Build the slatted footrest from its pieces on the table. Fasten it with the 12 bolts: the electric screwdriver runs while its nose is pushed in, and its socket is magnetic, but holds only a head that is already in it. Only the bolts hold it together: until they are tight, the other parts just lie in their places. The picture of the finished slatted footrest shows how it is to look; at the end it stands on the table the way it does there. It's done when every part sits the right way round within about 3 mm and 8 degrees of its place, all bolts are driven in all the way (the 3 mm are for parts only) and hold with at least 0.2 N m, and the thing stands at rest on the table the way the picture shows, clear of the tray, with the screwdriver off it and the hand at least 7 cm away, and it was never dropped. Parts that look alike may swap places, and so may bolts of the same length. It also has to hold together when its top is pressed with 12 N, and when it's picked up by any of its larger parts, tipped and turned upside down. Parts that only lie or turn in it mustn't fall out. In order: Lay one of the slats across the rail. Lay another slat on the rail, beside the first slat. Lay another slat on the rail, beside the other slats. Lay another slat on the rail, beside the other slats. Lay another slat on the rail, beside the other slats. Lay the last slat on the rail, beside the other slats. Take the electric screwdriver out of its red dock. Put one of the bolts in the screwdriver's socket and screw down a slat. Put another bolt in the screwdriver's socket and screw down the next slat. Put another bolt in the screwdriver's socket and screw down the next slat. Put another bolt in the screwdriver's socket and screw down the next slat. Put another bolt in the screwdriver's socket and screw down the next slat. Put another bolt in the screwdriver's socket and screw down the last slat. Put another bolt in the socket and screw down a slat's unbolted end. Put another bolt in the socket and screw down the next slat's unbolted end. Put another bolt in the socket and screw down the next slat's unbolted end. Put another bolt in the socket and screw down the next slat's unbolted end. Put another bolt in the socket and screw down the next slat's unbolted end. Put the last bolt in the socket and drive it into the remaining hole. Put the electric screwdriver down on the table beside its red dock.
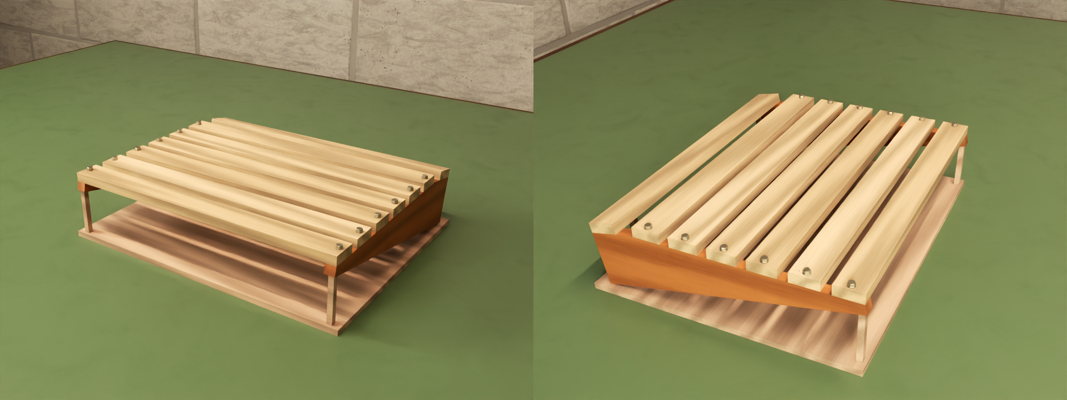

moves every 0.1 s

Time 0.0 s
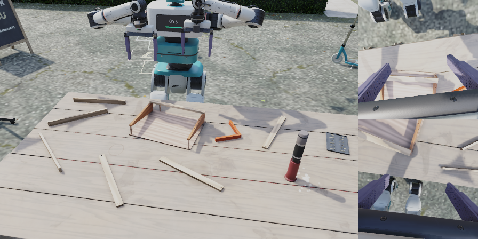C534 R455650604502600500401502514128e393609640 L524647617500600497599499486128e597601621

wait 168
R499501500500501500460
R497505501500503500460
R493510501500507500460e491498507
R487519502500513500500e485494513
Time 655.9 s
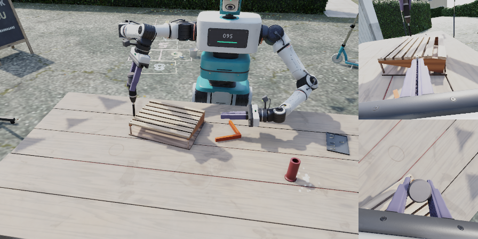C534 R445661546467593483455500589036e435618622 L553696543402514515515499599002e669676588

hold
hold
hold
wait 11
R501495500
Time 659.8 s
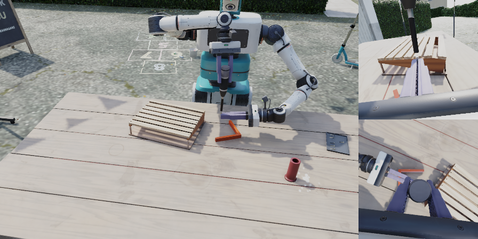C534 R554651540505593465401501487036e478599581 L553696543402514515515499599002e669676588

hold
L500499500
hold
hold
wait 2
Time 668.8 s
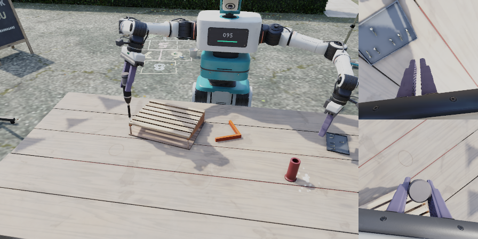C534 R441657537473594478439501579036e436613621 L670706518484599498439489421010e695634593

L530508494504476490500
L524516496503481492500
L515517498502489495500
L505514499501496498500
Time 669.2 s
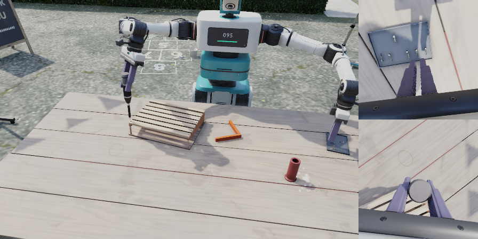C534 R441657537473594478439501579036e436613621 L680710516496600500462499407010e693635590

L501508500
hold
hold
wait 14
R501500500
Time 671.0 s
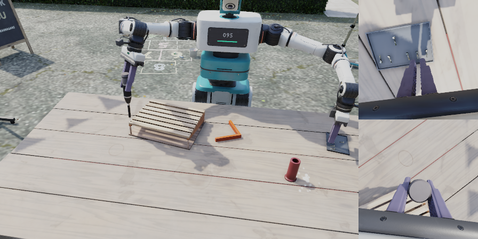C534 R441657537473594478439501579036e436613621 L680713516497600500464499407010e693636589

R502501501
R502502501
R502503501
R501503500
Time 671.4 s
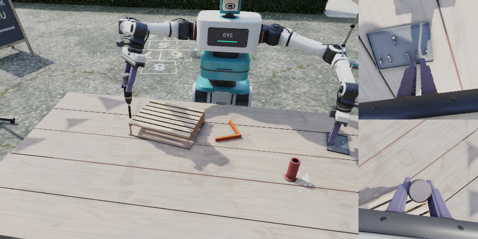C534 R441658537473594478439501579036e436613621 L680713516497600500464499407010e693636589

R500502499
R500500500
R502499501
R501500501
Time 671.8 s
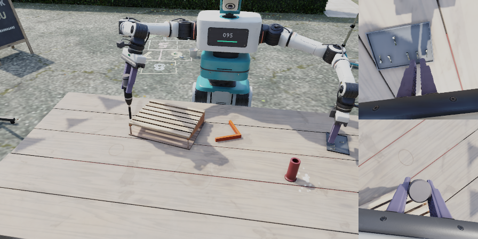C534 R441659537473594478439501579036e436613621 L680713516497600500464499407010e693636589

R499500501
R499500500
R502500499
R502501500
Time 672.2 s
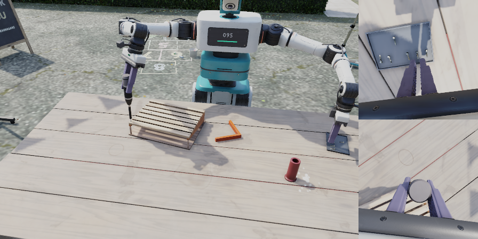C534 R442659537473594478439501579036e436613621 L680713516497600500464499407010e693636589

R500501502
R499501501
R499501498
R500501499
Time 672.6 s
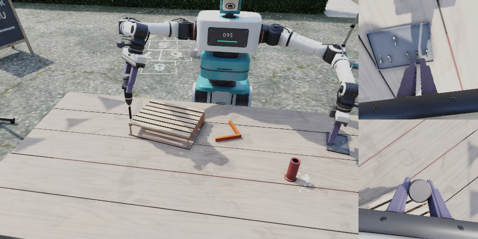C534 R441659537473594478439501579036e436613621 L680713516497600500464499407010e693636589

R502501502
R501502502
R499502500
R499500499
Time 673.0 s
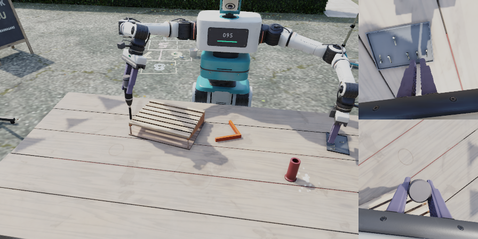C534 R442660537473594478439501579036e436614621 L680713516497600500464499407010e693636589

R500500499
R500502500
R500503500
R500503500
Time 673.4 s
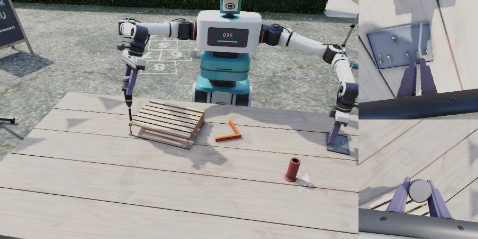C534 R441662537473594478439501579036e436614621 L680713516497600500464499407010e693636589

R501504500
hold
R500504500
R500499500
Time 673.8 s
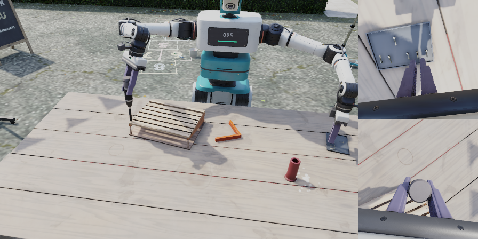C534 R442662537472594478439500579036e436614621 L680713516497600500464499407010e693636589

hold
hold
hold
hold
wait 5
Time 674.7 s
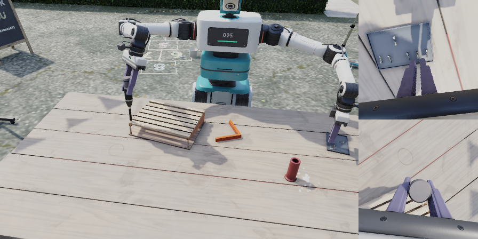C534 R442662537472594478439501579036e436614621 L680713516497600500464499407010e693636589

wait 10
R499501499
R498503498
R499504498
R502504498
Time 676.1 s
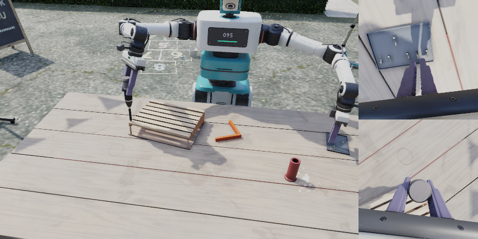C534 R441662537473594479439500579036e436614621 L680713516497600500464499407010e693636589

R503504500
R502504502
R499504503
R497504501
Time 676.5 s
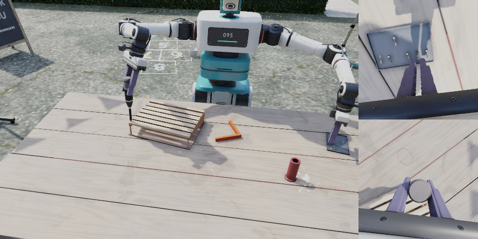C534 R442662537472593478439501579036e435615622 L680713516497600500464499407010e693636589

R497505500
R499505499
R501505499
hold
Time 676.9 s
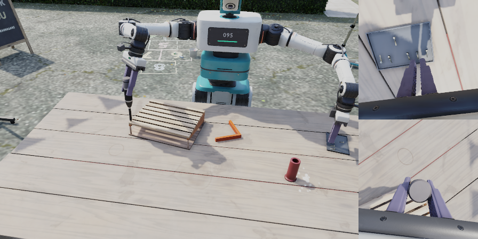C534 R441663537473594478439501579036e435615621 L680713516497600500464499407010e693636589

hold
hold
hold
Re499515498
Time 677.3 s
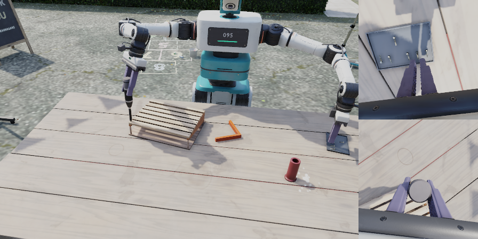C534 R442663537472594478439501579036e435615621 L680713516497600500464499407010e693636589

R500505500
L500503499500501500500
L502506499500502500500
L503509499500503500500
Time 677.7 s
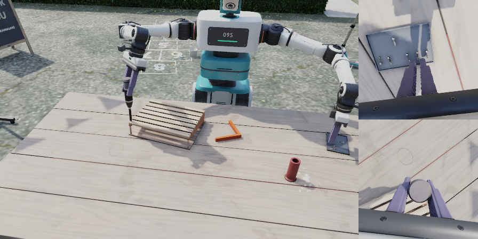C534 R442663537472593478439501579036e435618621 L681714516497600500462499407010e692636589

R500505499 L502512499500504500500
L501511499
R500505499 L501508499500501499500
R500505500 L500507499
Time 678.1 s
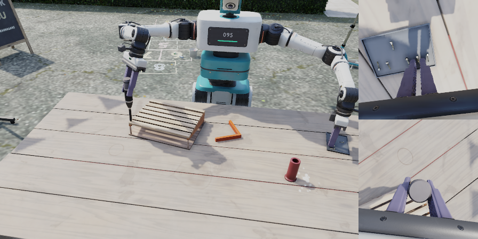C534 R442663537472594478439500579036e435618620 L682718516497600501459499409010e692638589

L500506500
R500506500 L500504500
hold
hold
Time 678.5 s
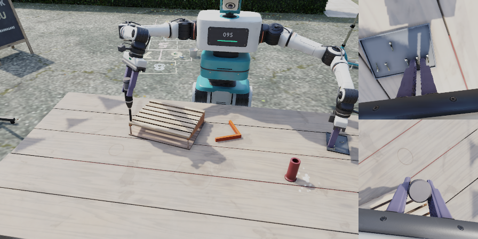C534 R442663537472593478439501579036e435619621 L682719516497600500459499409010e691638588

R500505499 L500502500500500500491
hold
hold
R500505499
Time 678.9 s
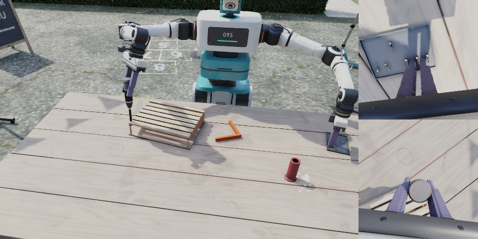C534 R442663537472594478439501579036e435619621 L682719516497600500459499409010e692638589

hold
R500505499
hold
R500506500
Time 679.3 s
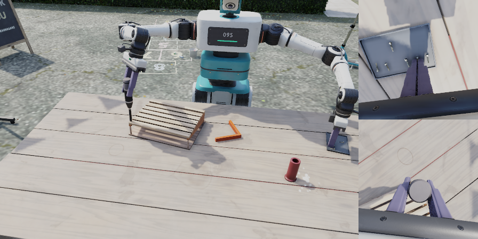C534 R442664537472594478439501579036e435619620 L682719516497600500459499409001e692638589

hold
hold
hold
R500505499
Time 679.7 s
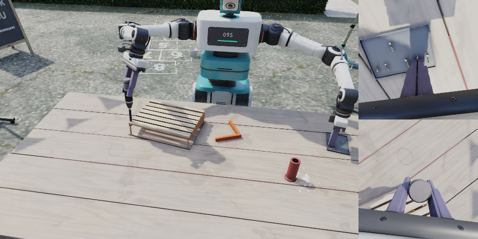C534 R442664537472594478439501579036e435619621 L682719516497600500459499409001e692638589

hold
R500505499 L500499500
R500506499 L500494500
L498484500500501501500
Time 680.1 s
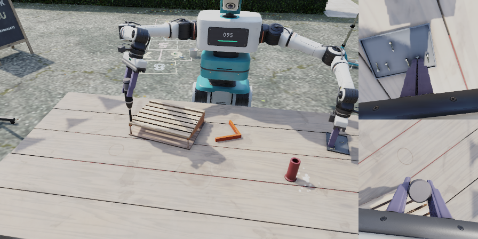C534 R442664537472594478439500579036e435619621 L682719516497600500459499409002e692638589

L494473501499504502500
L484472502498511505500
L471481504497520508500
L461491507496526511500
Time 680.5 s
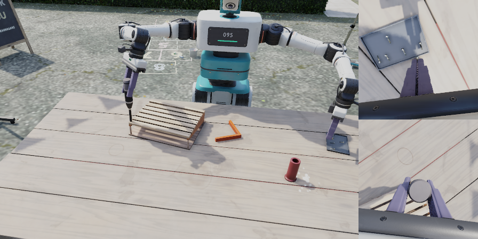C534 R442664537472594478439500579036e435619620 L675708517490599498444493417002e694635592

L459497509496528513500
L459498509495528514500
L458499508495528513500
R500505500 L458498509494528513500
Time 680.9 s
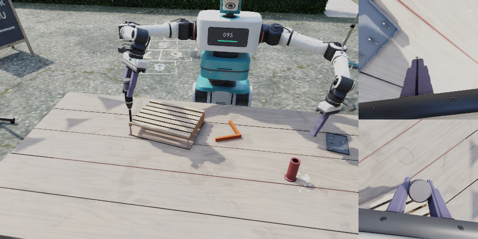C534 R442664537472594478439500579036e435619621 L657707520471596499418474448002e695635594

L458497509493527513500
L459497509492527513500
L458497510491527514500
L457497509489526515500
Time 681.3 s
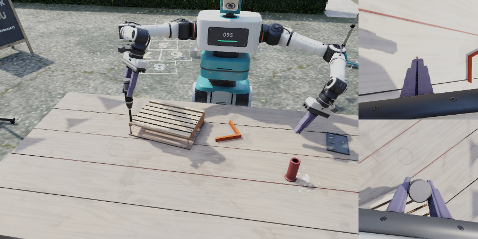C534 R442664537472594478439501579036e435619621 L639706524453588504412454489002e695637594

R500506500 L457497509488525515500
L457496509487524515500
L457495509486523515500
L456495509485522516500
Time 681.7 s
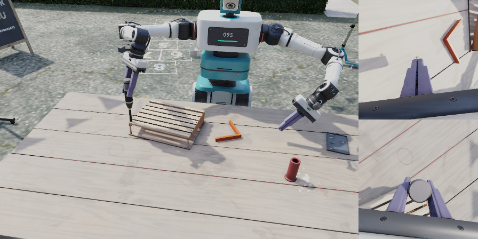C534 R442664537472593478439501579036e435619621 L622705528438578507425439525002e693642593

L455495509484521516500e495511496
L454495510482519517500
L453494510481518517500
L452495510480516517500
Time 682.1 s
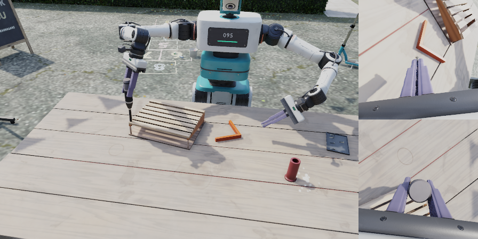C534 R442664537472593478439501579036e435619621 L602702532423563510454435561002e690648591

L452495510479515518500
L453495510478513518500
L453495510477512518500
L453494511477511519500
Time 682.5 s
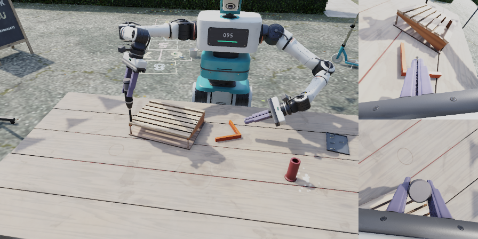C534 R442664537472593478439501579036e435619621 L579699537410542511490455589002e685659590

L453494511477510519500
L455495510478509518500
L459495509480508516500
L467495507484506513500
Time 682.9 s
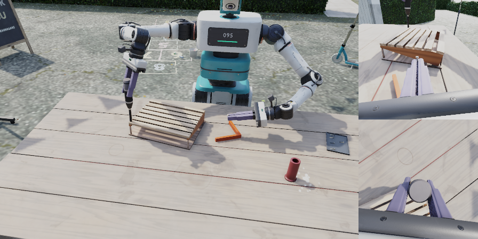C534 R442664537472593478439501579036e435619621 L560697542403521514511487598002e673674590

L478497505489503509500
L488499503494502505500
hold
hold
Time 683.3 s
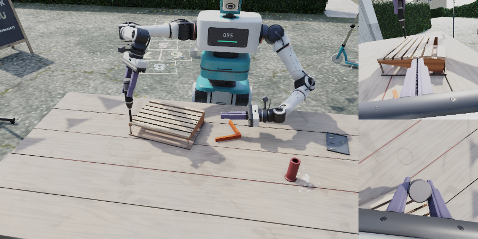C534 R442664537472593478439501579036e435619621 L553696543402513516516499599002e667678590

hold
hold
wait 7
R500504499500498500500
R502500500500494501500
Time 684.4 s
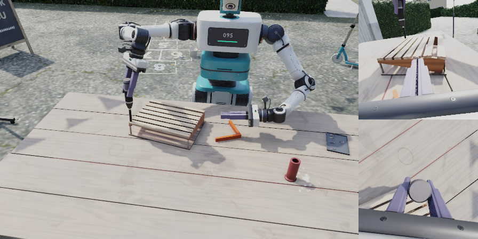C534 R442664537472593477437500578036e435619621 L554696543402514516516499599002e667678590

R502497500500494501500
R501497500
R500496500500499500500
R500494500
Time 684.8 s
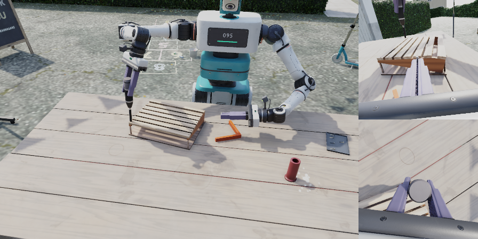C534 R442663537473593476434500575036e435619622 L553696543402514516516498599002e667678590

R500492500
R500492499
R499497499
hold
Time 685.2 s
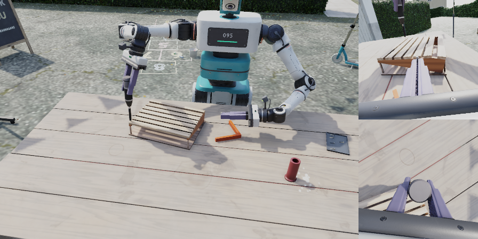C534 R442661537473593476434500575036e435618621 L553696543402514516516498599002e667678590

hold
hold
R501498500
hold
hold
hold
hold
hold
L500500500
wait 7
R500495500
